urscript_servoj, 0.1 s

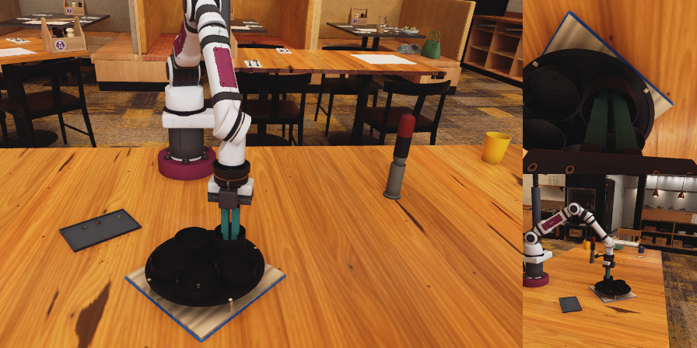R joints -13 47 89 -14 50 14, 446 102 45, 2 0 -100, 23 97 0, 5. Camera 1101 59 519, -89 13 -44, 13 99 4
servoj([-0.2284, 0.8259, 1.5606, -0.2426, 0.8679, 0.2412])
rq_move(239)

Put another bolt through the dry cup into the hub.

servoj([-0.2354, 0.8346, 1.5467, -0.2571, 0.8800, 0.7237])
rq_move(255)
